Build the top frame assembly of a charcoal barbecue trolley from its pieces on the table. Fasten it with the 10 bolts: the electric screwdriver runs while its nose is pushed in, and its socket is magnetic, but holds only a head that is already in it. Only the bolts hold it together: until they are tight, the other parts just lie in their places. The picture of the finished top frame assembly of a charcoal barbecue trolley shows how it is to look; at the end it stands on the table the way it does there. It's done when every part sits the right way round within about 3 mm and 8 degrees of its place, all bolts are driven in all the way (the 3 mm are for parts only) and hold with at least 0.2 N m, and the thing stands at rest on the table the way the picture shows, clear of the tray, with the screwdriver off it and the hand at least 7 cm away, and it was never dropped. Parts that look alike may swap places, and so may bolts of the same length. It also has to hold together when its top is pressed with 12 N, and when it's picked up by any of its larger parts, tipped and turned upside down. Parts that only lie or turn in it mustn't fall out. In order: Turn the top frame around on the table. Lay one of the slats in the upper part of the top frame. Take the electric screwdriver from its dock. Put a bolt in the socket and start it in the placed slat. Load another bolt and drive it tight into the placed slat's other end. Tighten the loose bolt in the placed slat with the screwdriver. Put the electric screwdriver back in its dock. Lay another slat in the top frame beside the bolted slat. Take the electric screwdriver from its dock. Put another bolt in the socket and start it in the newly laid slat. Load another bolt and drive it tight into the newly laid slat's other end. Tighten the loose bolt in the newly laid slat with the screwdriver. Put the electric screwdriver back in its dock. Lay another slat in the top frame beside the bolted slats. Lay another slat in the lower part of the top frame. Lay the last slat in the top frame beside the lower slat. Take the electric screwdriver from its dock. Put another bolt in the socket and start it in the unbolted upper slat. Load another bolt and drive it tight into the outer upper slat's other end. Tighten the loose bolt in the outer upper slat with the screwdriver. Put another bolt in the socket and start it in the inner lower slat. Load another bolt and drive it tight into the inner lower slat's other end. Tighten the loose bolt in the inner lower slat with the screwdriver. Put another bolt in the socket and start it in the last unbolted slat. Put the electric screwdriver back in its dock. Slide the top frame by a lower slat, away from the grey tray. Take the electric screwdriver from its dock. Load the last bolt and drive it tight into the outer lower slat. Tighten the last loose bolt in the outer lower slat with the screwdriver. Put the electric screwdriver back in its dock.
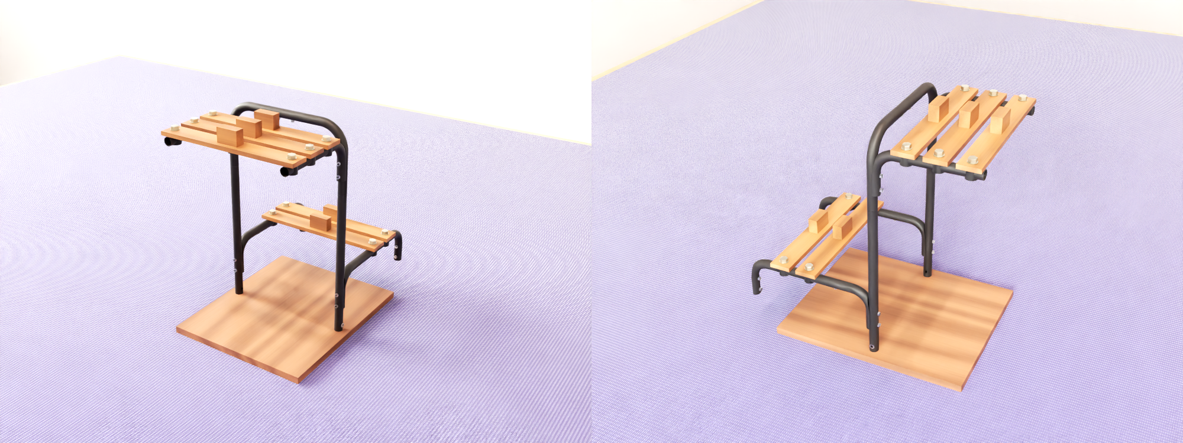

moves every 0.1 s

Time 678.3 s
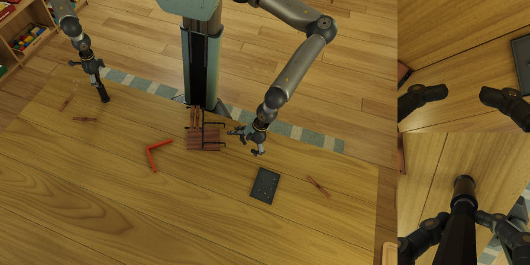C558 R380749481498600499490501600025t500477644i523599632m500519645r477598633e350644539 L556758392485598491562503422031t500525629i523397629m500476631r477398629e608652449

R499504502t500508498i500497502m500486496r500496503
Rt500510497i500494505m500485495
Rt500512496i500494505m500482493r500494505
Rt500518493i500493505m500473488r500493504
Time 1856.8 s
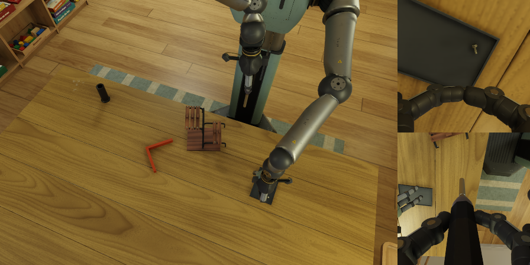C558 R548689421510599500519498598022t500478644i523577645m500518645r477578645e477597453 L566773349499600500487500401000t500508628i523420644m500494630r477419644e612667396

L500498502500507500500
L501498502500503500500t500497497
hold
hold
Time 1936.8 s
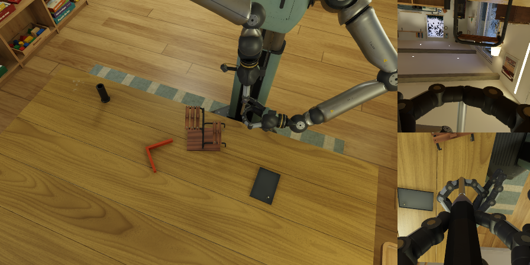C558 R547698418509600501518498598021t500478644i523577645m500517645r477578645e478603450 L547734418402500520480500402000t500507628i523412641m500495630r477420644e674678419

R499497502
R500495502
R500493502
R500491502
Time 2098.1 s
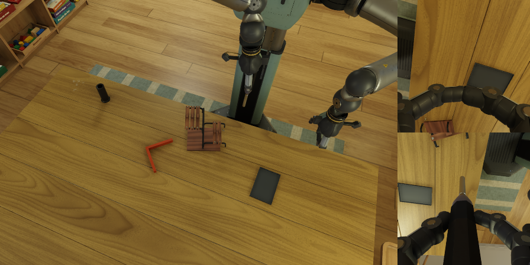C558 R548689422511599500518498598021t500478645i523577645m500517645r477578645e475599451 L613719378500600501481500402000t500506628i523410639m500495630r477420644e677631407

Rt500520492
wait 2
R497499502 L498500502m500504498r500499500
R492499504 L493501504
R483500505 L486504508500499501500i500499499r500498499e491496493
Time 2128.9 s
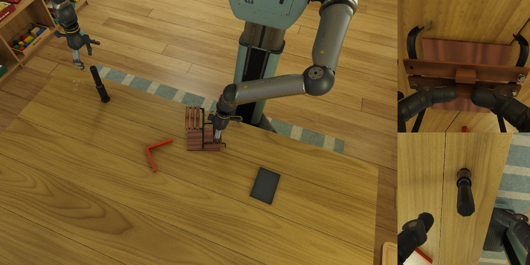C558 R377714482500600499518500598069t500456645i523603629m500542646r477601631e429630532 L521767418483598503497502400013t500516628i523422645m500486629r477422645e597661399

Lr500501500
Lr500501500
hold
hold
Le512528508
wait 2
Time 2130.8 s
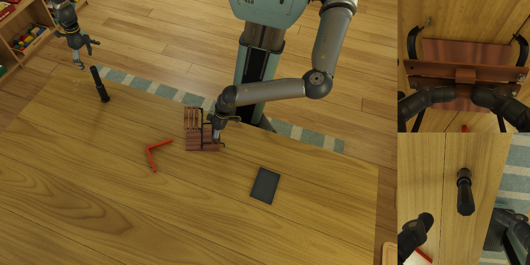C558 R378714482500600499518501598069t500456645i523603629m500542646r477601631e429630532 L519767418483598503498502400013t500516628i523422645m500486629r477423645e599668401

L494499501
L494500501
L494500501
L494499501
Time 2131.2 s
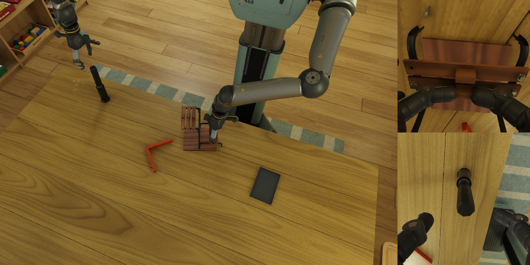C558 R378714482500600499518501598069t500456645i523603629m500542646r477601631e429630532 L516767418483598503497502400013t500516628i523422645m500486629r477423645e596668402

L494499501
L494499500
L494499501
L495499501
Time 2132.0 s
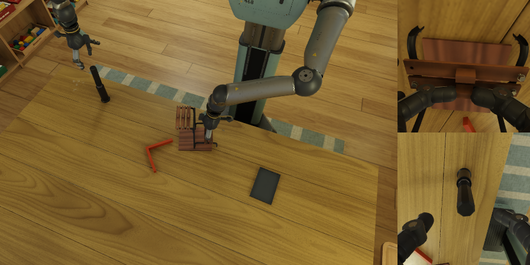C558 R377714482500600499518501598069t500456645i523603629m500542646r477601631e429630532 L511767418483598503497502400013t500516628i523422645m500486629r477423645e591668404

L497499501
L498499501
hold
hold
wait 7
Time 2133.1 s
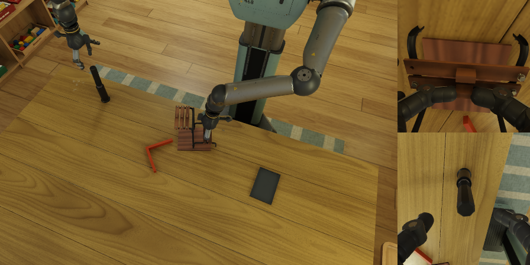C558 R377714482500600499518501598069t500456645i523603629m500542646r477601631e429630532 L510767418482598503497502400013t500516628i523422645m500486629r477423645e590668405

Lt500497499m500505498
Lt500499500m500501500
Lt500501500m500499500
L501499501
Lt500501500m500499500
Lt500501500
Lt500506501i500498499m500495500r500498499
Lt500507501i500487493r500488494
Lt500505500i500486492m500496501r500486492
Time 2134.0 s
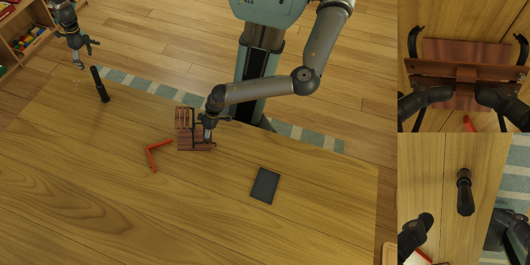C558 R377714482500600499518501598069t500456645i523603629m500542646r477601631e429630532 L510767418482598503497502400023t500522629i523418643m500481629r477419643e590668405

Lt500502500i500484490r500484490
Li500487491m500498501r500486490
Li500491493r500489492
Li500495495
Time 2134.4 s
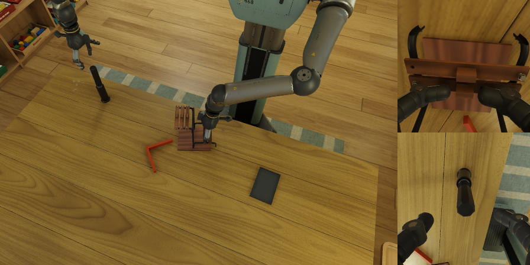C558 R377714482500600499518501598069t500456645i523603629m500542646r477601631e429630532 L510767418483598503497502400028t500524629i523400632m500478630r477401632e590668405

Li500497497
Li500496496r500498499
Li500498498
Li500497498
hold
Li500496496
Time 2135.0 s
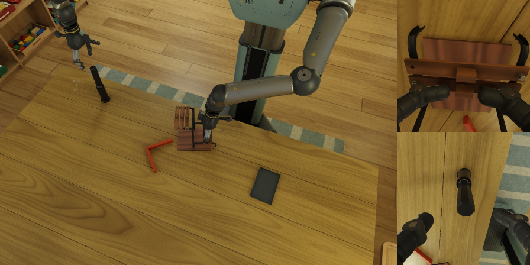C558 R377714482500600499518501598069t500456645i523603629m500542646r477601631e429630532 L510767418483598503497502400028t500524629i523400631m500478630r477397629e590668405

hold
hold
hold
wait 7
L501497500
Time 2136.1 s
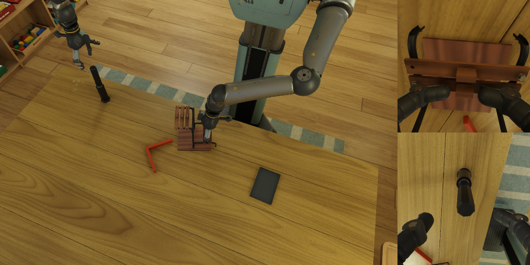C558 R377714482500600499518501598069t500456645i523603629m500542646r477601631e429630532 L510767418483598503497502400028t500524629i523397629m500478630r477397629e590668405

L501495500
L502491501
L503488502
L503485501
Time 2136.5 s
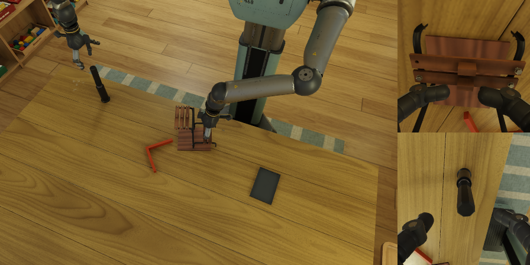C558 R377714482500600499518501598069t500456645i523603629m500542646r477601631e429630532 L510764419482598503497502400028t500524629i523397629m500478630r477397629e591666404

L504484499
L504483499
L504486500
L503490501
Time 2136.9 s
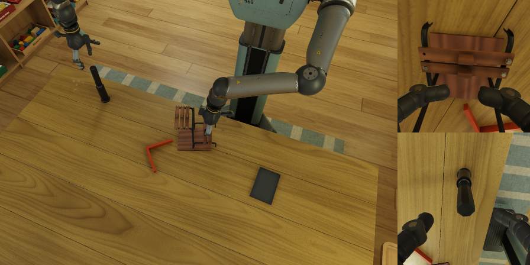C558 R377714482500600499518501598069t500456645i523603629m500542646r477601631e429630532 L511758418482598503498502400028t500524629i523397629m500478630r477397629e592663402

L502493500
hold
hold
hold
hold
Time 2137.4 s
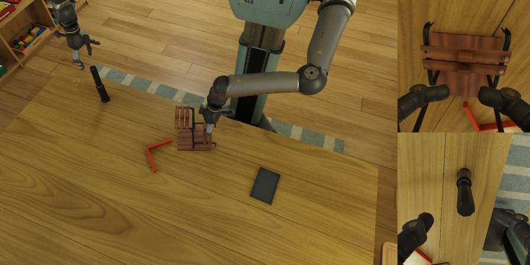C558 R377714482500600499518501598069t500456645i523603629m500542646r477601631e429630532 L511756418483598503497502400028t500524629i523397629m500478630r477397629e592663401

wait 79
L502499501
R502500501 L505499502
R503502501500500501500 L509498503
R504506501500500502500 L516497506
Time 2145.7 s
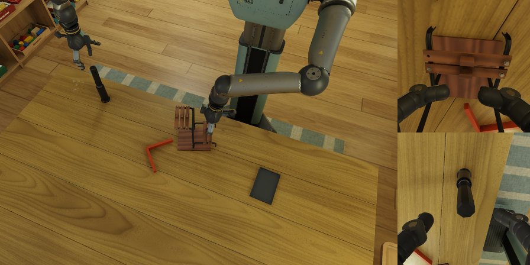C558 R378715482499600499518501598069t500456645i523603629m500542646r477601631e429630533 L514756419482598503498502400028t500524629i523397629m500478630r477397629e594663401

R506509501500500503500 L522497509t500499500m500501500
R507511500499500504500 L527498511500502499500
R507513500499500504500t500501500 L528500512500504498500
R505516501500500504500 L525505513500510496500
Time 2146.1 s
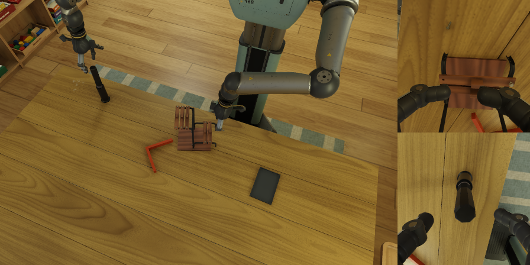C558 R380721482494600499518502598069t500456645i523603629m500542646r477601631e430632537 L525756424485599503493502400027t500523629i523397629m500479630r477397629e602663399

R504519501500500503500m500499500r500502498 L521510513501516493500t500497499i500502502m500505498r500501501
R503522501t500502500m500497500 L514519513502521491500t500493497i500504504m500511495r500504503
R502525501499500501500t500506500i500498502m500491500r500499500 L510528513503523490500t500491496i500506505m500514493r500506505
R501526500t500511499i500495504m500483498r500498502 L506532511503521492500t500490496i500506505m500514494r500506505
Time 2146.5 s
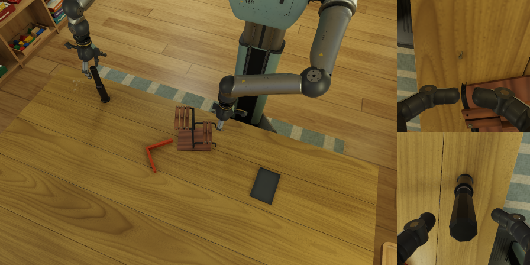C558 R380732482492600499518503598060t500459645i523602630m500537646r477598633e430634537 L530766429499600509463508407008t500516626i523402633m500490625r477402633e596665401

R501526500t500515498i500493506m500479496r500495504 L505532509502516494500t500491496i500506505m500511495r500506505
R502524501t500501500i500500499m500502500r500503498 L504526506502510496500t500493498i500506505m500507498r500506505
R503522501t500501501i500504496m500506502r500505496 L503518503501505498500t500494500i500507505m500504501r500507505
R502517501r500506494 L502508501t500503504i500495495m500491508r500493494
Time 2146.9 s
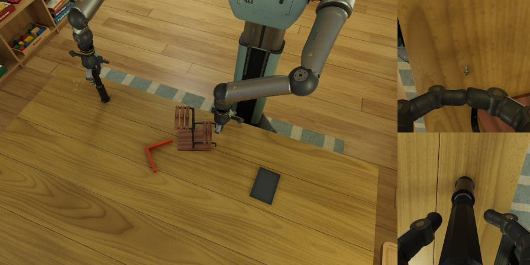C558 R380742482492600499518503598048t500466645i523598633m500532646r477600631e429636534 L531776431506599511452513413000t500510626i523409639m500496625r477409638e590669406

R501513501m500500501e499501489 Li500493494r500493494
R501509501t500504500m500497500 Li500490492r500492493
R502506500t500504499i500504496m500494499r500502498 Li500493495r500494495
R502504501t500510498i500502498m500485497r500501499 L502501501500500500500t500501501
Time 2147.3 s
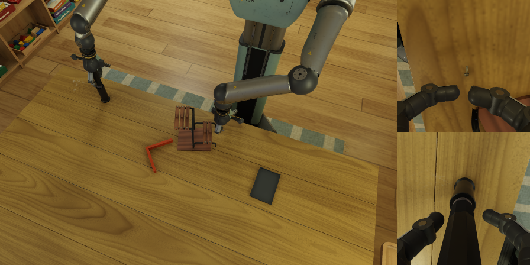C558 R380747482492600499518503598041t500469645i523598634m500528646r477598633e429636531 L531776431506599511452512413008t500514628i523397629m500488631r477398630e589669407

R501501501t500515496i500499501m500478493r500498502 Lm500499500
R501500501t500500501i500505496m500503501r500504497
Ri500507493r500504497
Rt500494502i500504496m500512503 Li500498498
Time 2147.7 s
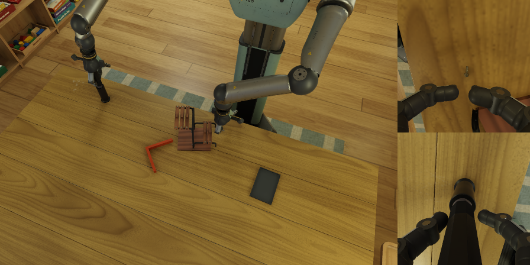C558 R380747482492600498518503598036t500472645i523600632m500526646r477600632e429637531 L531776431506599511452513413009t500514629i523399631m500487631r477397629e589669407

Rt500497501i500504497m500505501r500504497
Rt500499500m500501500
Ri500504496
Ri500503497
Ri500503497r500502498
hold
R502499501
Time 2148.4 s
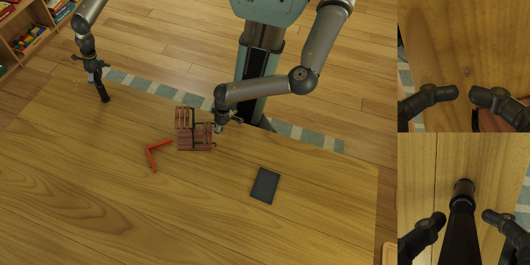C558 R380747482492600498518503598040t500470645i523600632m500528646r477601631e429637531 L531776431506599511452513413010t500514629i523399631m500487631r477397629e589669407

R502501501
R501502500i500504496
R501503500
R502503501
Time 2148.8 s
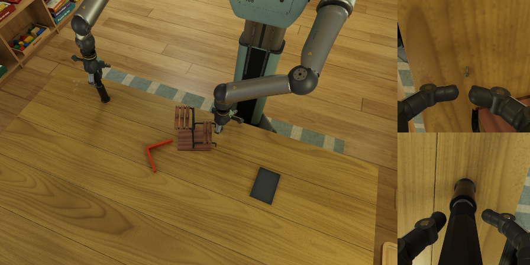C558 R380749482492600498518503598040t500470645i523600631m500528646r477601631e429637530 L531776431506599511452512413010t500514629i523399631m500487631r477397629e589669407

R502503501
hold
hold
R500503502
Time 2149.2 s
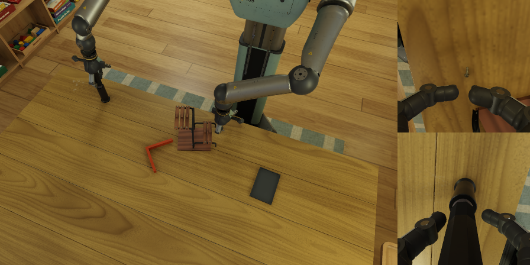C558 R381749482492600498518503598040t500470645i523600631m500528646r477601631e429637530 L532776431506599511452512413010t500514629i523399631m500487631r477397629e589669407

hold
hold
Re500507498
hold
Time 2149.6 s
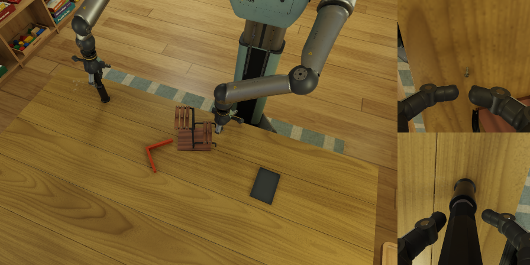C558 R380749481492600498518503598040t500470645i523600631m500528646r477601631e429638530 L532776431506599511452512413010t500514629i523399631m500487631r477397629e589669407

hold
hold
Rt500502500i500502498m500499500r500502498
Rt500504500m500496500
Rt500505499m500493499r500501499
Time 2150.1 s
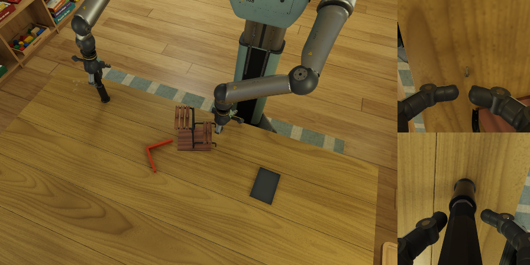C558 R380749482492600498518503598036t500473645i523599632m500526646r477601631e429639531 L532776431506599511452512413010t500514629i523399631m500487631r477397629e589669407

Rt500512497i500499500m500483495r500498501
Rt500514496i500496503m500481494r500495504
Rt500516495i500495504m500479492r500494505
Rt500513496i500496503m500484494r500495503
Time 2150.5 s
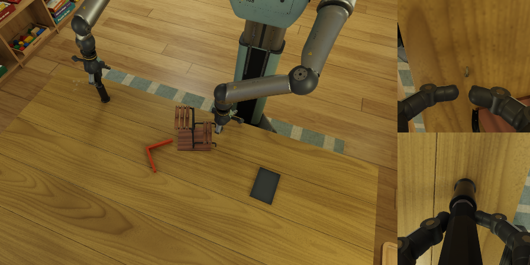C558 R380749482492600498518503598023t500478644i523592638m500518644r477593637e429639531 L532776431506599511452512413010t500514629i523399631m500487631r477397629e589669407

Rt500519493i500498502m500476490r500497502
Rt500519492i500498501m500475488r500497502
Rt500521492m500472488r500494504
Ri500498501r500495503
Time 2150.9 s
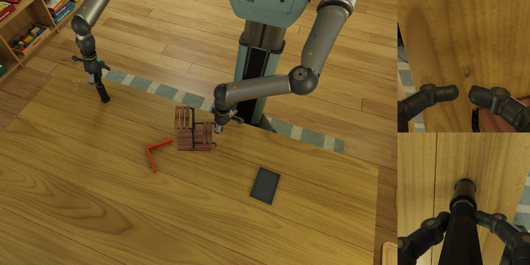C558 R380749482492600498518503598022t500478644i523589640m500518645r477588641e429639531 L532776431506599511452512413010t500514629i523399631m500487631r477397629e589669407

Ri500496503
Ri500495503m500472487r500498501
Ri500497502r500497501
Ri500501499
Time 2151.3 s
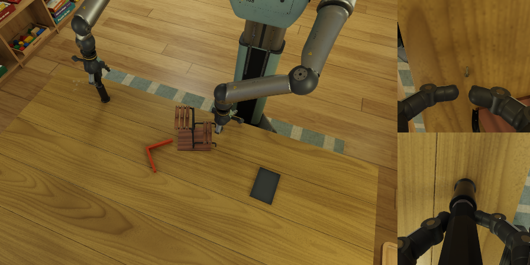C558 R380749482492600498518503598022t500478644i523585642m500517645r477583643e429638531 L532776431506599511452512413010t500514629i523399631m500487631r477397629e589669407

Ri500500499r500497501
Rr500496502
Ri500497502r500495502e501512500
Ri500494503
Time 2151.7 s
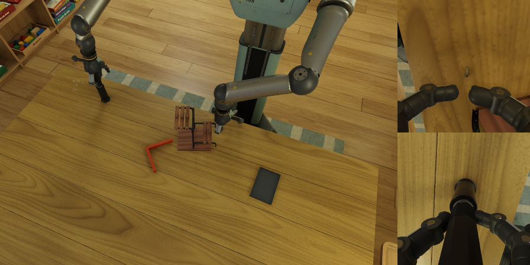C558 R380749482492600498518503598022t500478644i523584643m500517645r477579645e429640531 L532776431506599511452512413010t500514629i523399631m500487631r477397629e589669407

R502504502i500495502
Ri500498501
Ri500498501
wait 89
L501501500
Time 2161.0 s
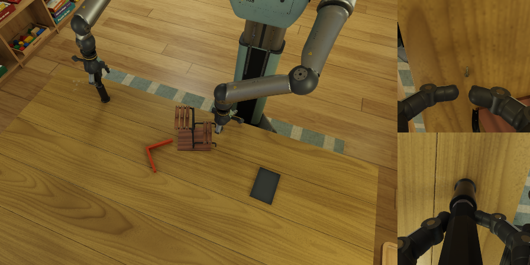C558 R380749482491600498518503598022t500478644i523578645m500517645r477577645e429641532 L532776431506599511452512413010t500514629i523399631m500487631r477397629e589669407

L503505499500499500500
L505510499500498500500
L506513499
L504513499500499500500
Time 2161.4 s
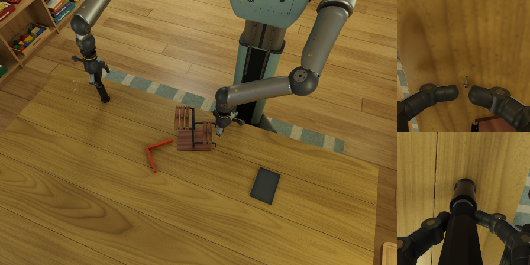C558 R380749482491600498518503598022t500478644i523578645m500517645r477577645e429641532 L533781431506599511453513412010t500514629i523399631m500487631r477397629e590671408

L502510500
L500506501
L500503501
hold
